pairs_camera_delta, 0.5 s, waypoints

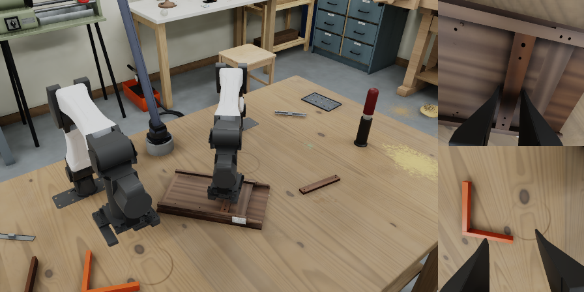R -228 194 872, 1 83 55, 82 -32 47, 68. L 31 145 1101, 0 82 57, 97 13 -20, 32. Camera 782, -2 -82 -58

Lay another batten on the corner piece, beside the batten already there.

R: position x=-68 y=+43 z=-32 rotation rx=+0.6 ry=+6.4 rz=+3.9 grip=-19 | L: position x=-1 y=-21 z=-15 rotation rx=-0.4 ry=+1.6 rz=+0.9 grip=+1
